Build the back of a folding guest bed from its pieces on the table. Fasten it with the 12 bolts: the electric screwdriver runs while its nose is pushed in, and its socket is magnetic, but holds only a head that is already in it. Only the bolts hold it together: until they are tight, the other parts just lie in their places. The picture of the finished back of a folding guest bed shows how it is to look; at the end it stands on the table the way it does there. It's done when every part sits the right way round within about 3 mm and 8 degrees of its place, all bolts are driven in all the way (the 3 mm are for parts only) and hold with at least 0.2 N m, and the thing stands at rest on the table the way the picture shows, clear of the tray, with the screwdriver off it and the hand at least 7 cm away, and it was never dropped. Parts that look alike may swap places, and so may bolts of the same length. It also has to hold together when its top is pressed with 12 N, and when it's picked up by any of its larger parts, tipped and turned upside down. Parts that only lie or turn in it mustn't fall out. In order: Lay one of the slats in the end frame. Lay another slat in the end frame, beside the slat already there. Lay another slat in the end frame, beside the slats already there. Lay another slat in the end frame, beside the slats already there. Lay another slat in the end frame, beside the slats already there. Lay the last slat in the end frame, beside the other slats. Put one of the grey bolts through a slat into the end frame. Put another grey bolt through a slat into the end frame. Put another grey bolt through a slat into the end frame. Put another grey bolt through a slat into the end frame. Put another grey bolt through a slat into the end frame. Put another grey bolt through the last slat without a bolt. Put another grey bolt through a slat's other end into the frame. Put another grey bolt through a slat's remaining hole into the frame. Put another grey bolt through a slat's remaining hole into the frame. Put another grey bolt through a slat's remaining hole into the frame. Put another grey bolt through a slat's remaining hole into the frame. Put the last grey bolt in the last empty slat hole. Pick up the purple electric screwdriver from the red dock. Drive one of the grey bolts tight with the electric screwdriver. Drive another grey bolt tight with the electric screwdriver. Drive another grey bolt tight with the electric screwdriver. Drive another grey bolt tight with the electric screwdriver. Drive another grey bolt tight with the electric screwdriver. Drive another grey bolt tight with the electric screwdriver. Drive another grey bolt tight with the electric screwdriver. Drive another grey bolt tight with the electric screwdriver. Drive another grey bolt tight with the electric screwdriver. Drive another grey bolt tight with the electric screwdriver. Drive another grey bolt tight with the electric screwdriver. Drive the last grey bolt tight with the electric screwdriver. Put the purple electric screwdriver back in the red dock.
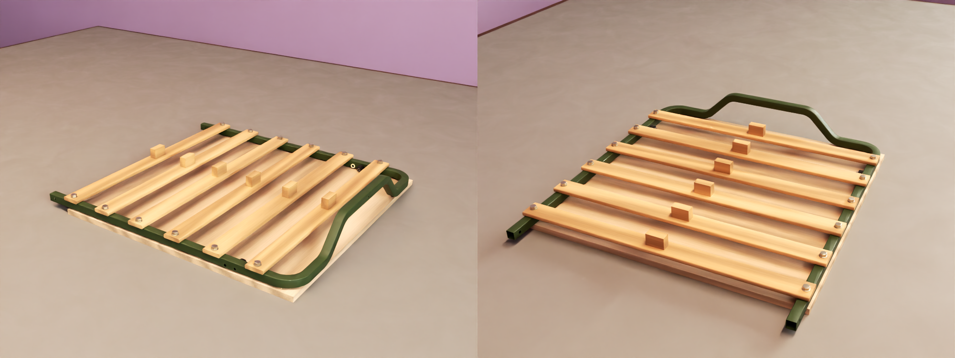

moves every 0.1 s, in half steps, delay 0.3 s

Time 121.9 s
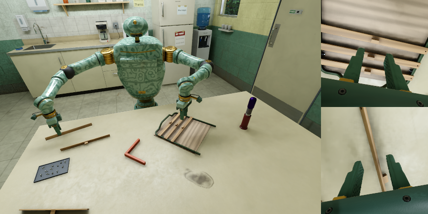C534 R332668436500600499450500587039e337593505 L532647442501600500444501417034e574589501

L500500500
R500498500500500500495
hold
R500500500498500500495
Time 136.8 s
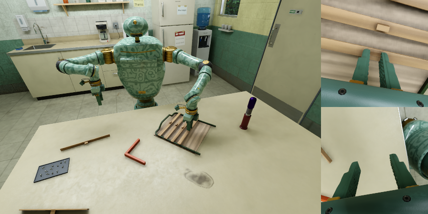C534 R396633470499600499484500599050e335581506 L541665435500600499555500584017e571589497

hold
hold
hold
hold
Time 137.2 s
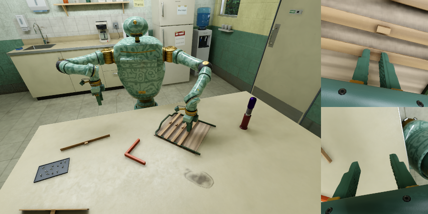C534 R396633470499600499484500599050e335581506 L541666435500600499555501584017e571589497

hold
hold
L500500502
hold
hold
hold
hold
hold
hold
hold
hold
hold
hold
L500500500
hold
L500500500
hold
hold
hold
hold
hold
L500502500
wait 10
L500500500e500492498
L500500502
L503500503
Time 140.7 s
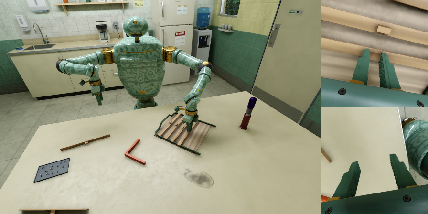C534 R396633470499600499484501599050e335581506 L541667435500600499555501583017e571590497

hold
hold
L500500502
L502502502
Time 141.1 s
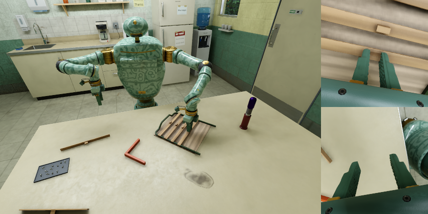C534 R396633470499600499484500599050e335581506 L541667435500600499555501583017e571589497

L502502502500502500500
hold
hold
hold
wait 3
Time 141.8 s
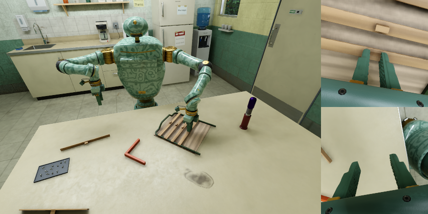C534 R396633470499600499484501599050e335581506 L541667435500600499556501583017e571589497

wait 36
L500502502500500500517
hold
hold
hold
hold
hold
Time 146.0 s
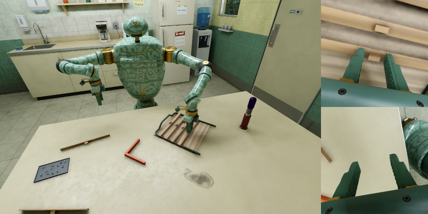C534 R396633470499600499484501599050e335581506 L541667435500600499556501583034e571589497

hold
L500496500
L500486500
L500468500
L500448502
L500432502
L498430500
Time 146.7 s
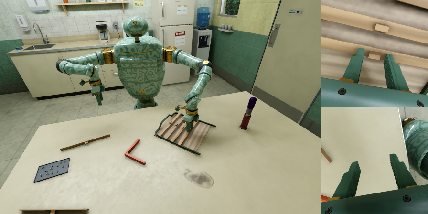C534 R396633470499600499484500599050e335581506 L541664435500600499556501583034e572587498

L498440500
L500458500
L500480500
L500494502
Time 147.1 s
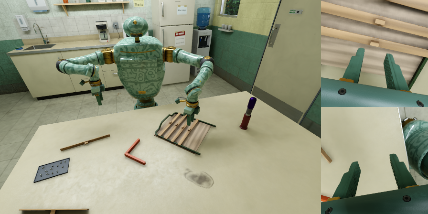C534 R396633470499600499484500599050e335581506 L541650435500600499556501583034e573581499

hold
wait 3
B500499502
B502493511
B505483527
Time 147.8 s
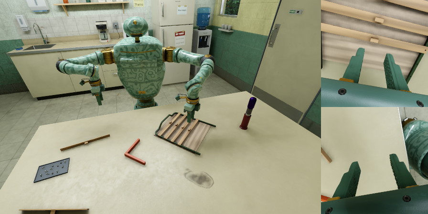C534 R396633470499600499484500599050e335581506 L541647435500600499556501583034e574580499

B509474542
B512467554
B513462562
B514460565
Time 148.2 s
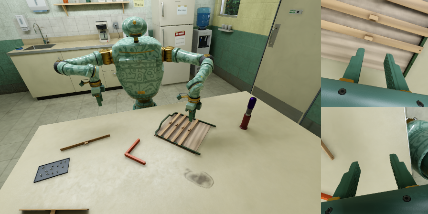C534 R398633464499600499476501597050e333581495 L545647440500600499549501587034e572580506

B514462564
B512466557
B510472546
B507480532
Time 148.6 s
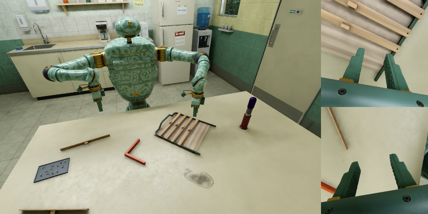C534 R404633448499600499458501591050e335581466 L553647453501600499531501595034e567580523

B503490516
B500493510
B499487520
B499477536
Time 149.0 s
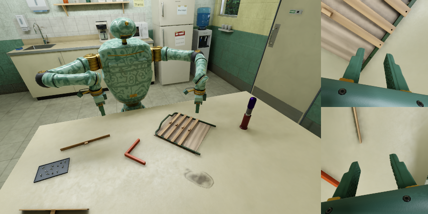C534 R409633439499600499449500586050e338581451 L556647460501600499521501598034e563580532

B499468549
B499462559
B499459565
B499458566
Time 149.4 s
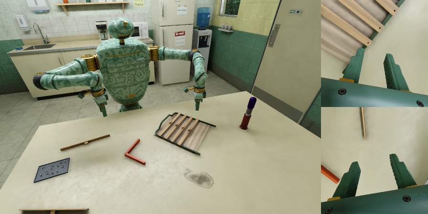C534 R412633435499600499440500580050e341581439 L557647471501600499511501599034e556580543

B499461562
B499466553
B499474540
B499484525
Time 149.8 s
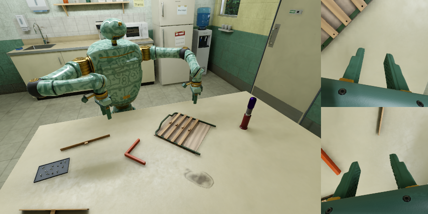C534 R420633428499600499426500567050e350581418 L555647492501600499491501600034e541580562

B499493512
B496492513
B492484526
B489476542
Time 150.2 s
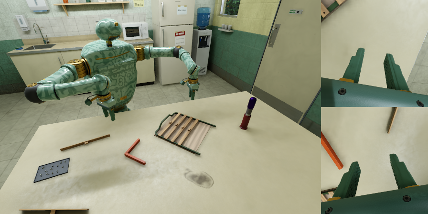C534 R424633426500600499420500560050e355581410 L553647500501600499483501599034e533580570

B486468554
B484463562
B483462566
B484463564
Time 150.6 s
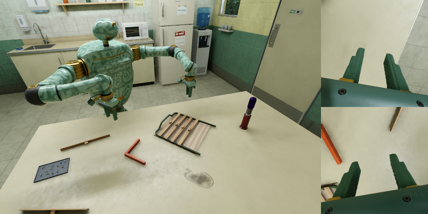C534 R428633427500600498414500550050e360581402 L547647516501600500471501596034e518580582

B486466557
B488473545
B492483530
B496492514
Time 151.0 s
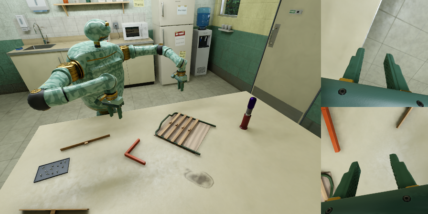C534 R434633429500600498406501533050e372581392 L533647539501600500453501589034e493580598

hold
hold
hold
hold
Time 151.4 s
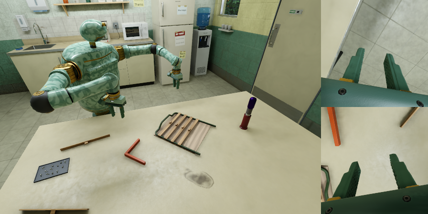C534 R435633430500600498404500527050e376581389 L529647545501600500449501586034e485580602

hold
hold
hold
hold
hold
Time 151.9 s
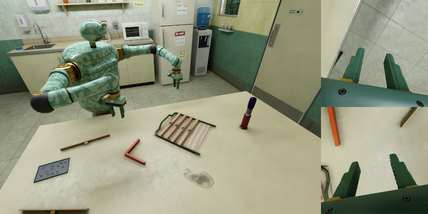C534 R435633429500600498404500527050e376581389 L529647545501600500449501586034e485580602

hold
R497500495500502500520
R490498482500506500500
R481498461500512500500
R467500438500522500500
R457502420500528500500
R453502410500530500500
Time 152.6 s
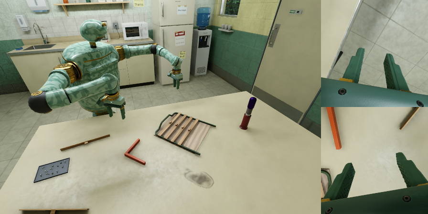C534 R433633425500600499405500532070e371581388 L529647545501600500449501586034e485580602

R454500408500530500500
R453498410498530500500
R449498411498532500500
R450500407498532500500
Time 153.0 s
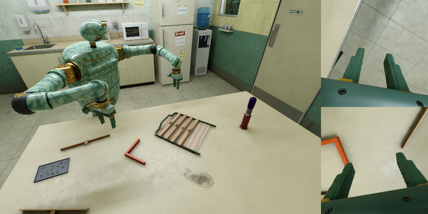C534 R423634406500600499415500552070e354581388 L529647545501600500449501586034e485580602

R453500404500530500500
R458500407500530500500
R459498411498532500500
R455496412498532500500
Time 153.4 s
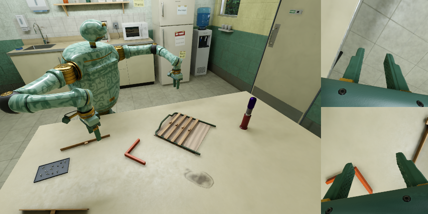C534 R412634385500600499430500571070e341581389 L529647545501600500449501586034e485580602

R453496410498530500500
R452498406498530500500
R452500404498530500500
R454502406498532500500
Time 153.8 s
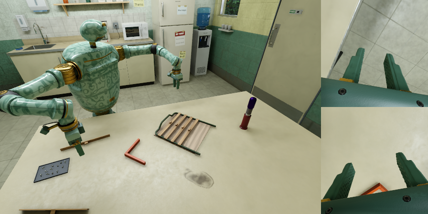C534 R403633365499600499449500586070e335580391 L529647545501600500449501586034e485580602

R454502408498532500500
R453500410498530500500
R453498412498530500500
R456500416498530500500e543496490
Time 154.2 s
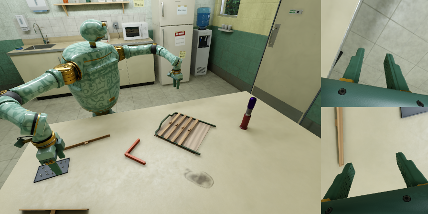C534 R392634345499600500471500596070e336580391 L529647545501600500449501586034e485580602

R465502428498524500500
R479502452498516500500
R488502474498508500500
R497500488
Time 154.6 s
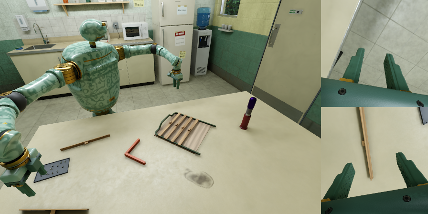C534 R382634327499600500492500600070e345580389 L529647545501600500449501586034e485579602

hold
hold
hold
hold
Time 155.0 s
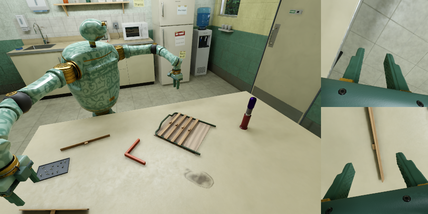C534 R380634323499600500496500600070e349580388 L529647545501600500449501586034e485579602

hold
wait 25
R496504501500502500495
R492516502
R488534503500500500495
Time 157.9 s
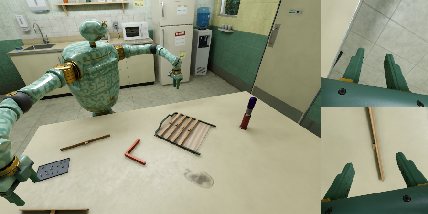C534 R381634323499600499496501600070e349580388 L529647545501600500449501586034e485579602

R482558502500502500500
R478576501500502500495
R476582503500502500500
R477580505498502500495
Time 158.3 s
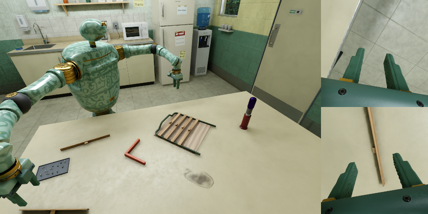C534 R378642323499600500497500600060e347583388 L529647545501600500449501586034e485579602

R481576504498504500500
R486568503500504498495
R492554502
R494540501500502500495
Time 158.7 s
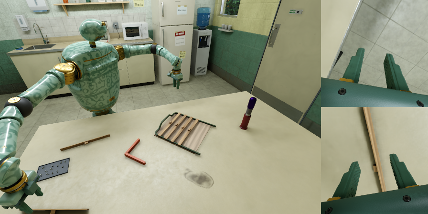C534 R373660324498600499499501600050e346588389 L529647545501600500449501586034e485579602

R498526502
R500516500500500500495
hold
R500500500498500500495
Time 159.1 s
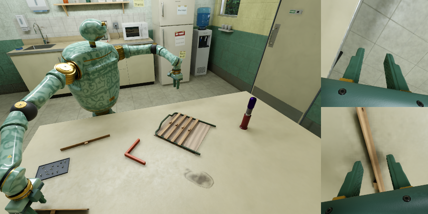C534 R372670325499600499501501600040e349593389 L529647545501600500449501586034e485579602

R498498500
R498498502500500500495
hold
R500500500500500500495
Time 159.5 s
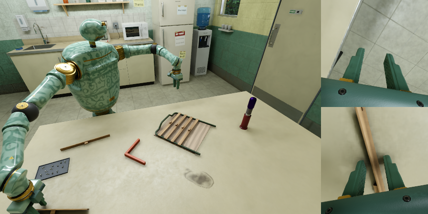C534 R372671324499600499501501600030e349593389 L529647545501600500449501586034e485579602

hold
R500498500500500500495
hold
R500500500500500500495
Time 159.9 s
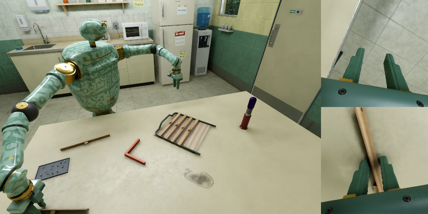C534 R372671325499600499501501600020e349593389 L529647545501600500449501586034e485579602

hold
R498500502500500500497
R498498500
R500500500500500500497
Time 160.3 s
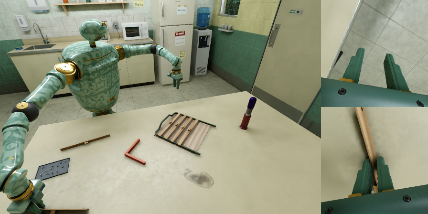C534 R372671324499600499501501600010e350594389 L529647545501600500449501586034e485579602

hold
hold
hold
hold
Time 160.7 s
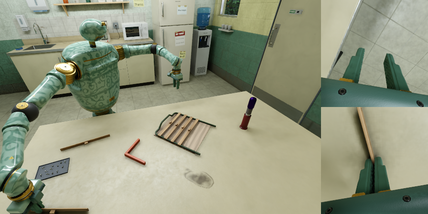C534 R372671325498600499501501600003e349594389 L529647545501600500449501586034e485579602

R498498500500500500505
hold
hold
R500500500
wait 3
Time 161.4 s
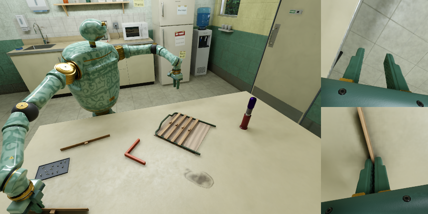C534 R372671325498600499501501600003e349594389 L529647545501600500449501586034e485579602

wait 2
R500490500
R500478502
R505460503500498498500
R511442504500496498500
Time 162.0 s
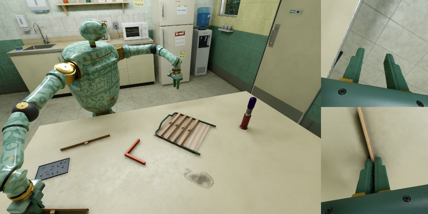C534 R372671324498600499501501600003e349593389 L529647545501600500449501586034e485579602

R532438507497488497500
R558442509494476493500
R577448513492468492500
R588454515490466490500
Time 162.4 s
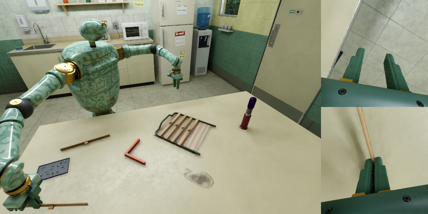C534 R376660325500600498496502600003e344588389 L529647545501600500449501586034e485579602

R590460518490464490500
R592464524490462490500
R595474532489462488500
R597486537489464488500
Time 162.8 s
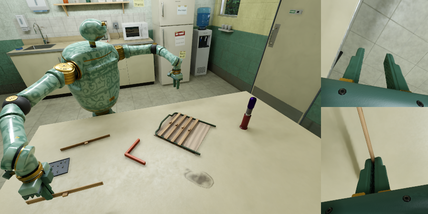C534 R395649328508599491471511595003e345585389 L529647545501600500449501586034e485579602

R596494542490464490500
R594498542490464490500
R592498545489464488500
R591496549489462488500
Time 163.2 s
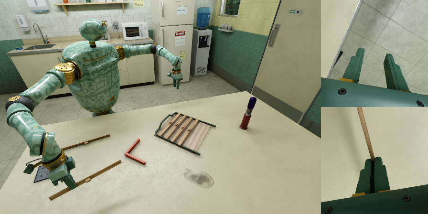C534 R416646336519597487446521582003e350586388 L529647545501600500449501586034e485579602

R586496554490462490500
R584500561490464490500
R580500570489464488500 L494498493498500502500
R577498575489462488500e523504501 L487494480495500505500
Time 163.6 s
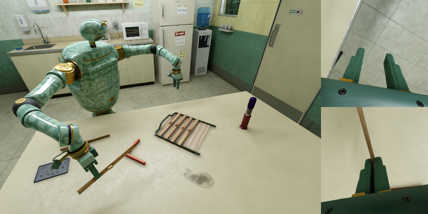C534 R437645346530594486428532561003e356588388 L529647545501600500449501586034e485579602

R574496580491462490500 L473490453488500509500
R571496584491464490500 L458484425481500515500
R564498584490464490500 L451480411478500519500
R560498585490464490500 L452474404474500520500
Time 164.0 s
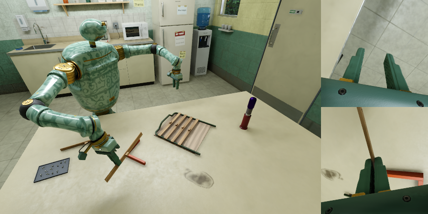C534 R454645363541590489417542535003e362590388 L526646540497600495449503586034e485579600

R555494590490462490500 L449472403472500521500
R548490594490462490500 L448472405474500520500
R540486595489464488500 L446472406474500522500
R535486599491464490500 L447472403472500523500
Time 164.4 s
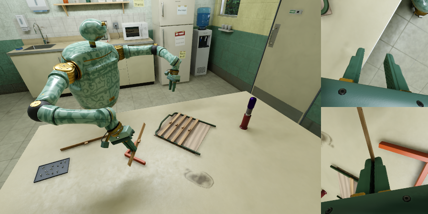C534 R468645382550586494414550507003e369593389 L515641519482596477448511585034e487580594

R533484601491462490500 L448476405472500521500
R534484603490462490500e534500507 L450478407474500520500
R529484602490464490500 L450478407474500520500
R525484601490464490500 L450476405472500521500
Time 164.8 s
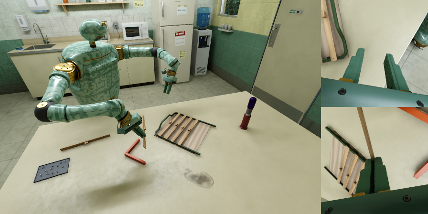C534 R477642404557582503420556479003e374595391 L503636498467585459445518582034e489584585

R517482601490462490500 L450472407474500520500e499522451
R507480601491462490500 L452472408476500520500
R502484588492468492500 L457484418479500515500
R501490569492476494500 L460506431484500512500
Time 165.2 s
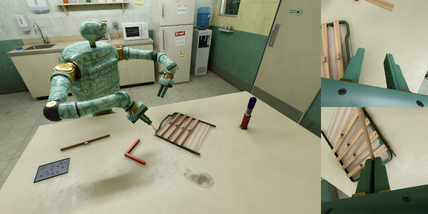C534 R483638426561578512434559453003e382595393 L492631478455570445442524578034e489589575

R500492545497484495500 L465518446
R499494521 L472522459
R499496504500498500500 L480518474
L490510490
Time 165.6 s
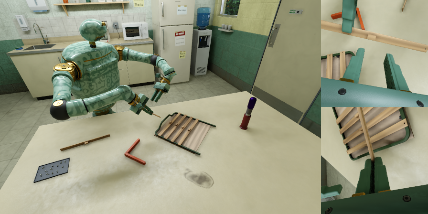C534 R484636442562576520448559438003e387595395 L483631462448559438440527576034e487595564

hold
hold
R498498500 L500498500
hold
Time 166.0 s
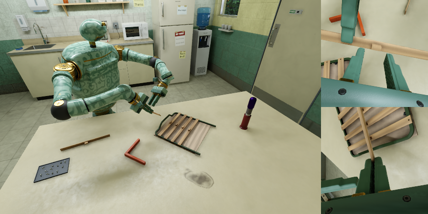C534 R484636442562576521448559438003e387595395 L481633459449559438440527575034e487597561

hold
B501501497
B504504489
B508509478
B511513467
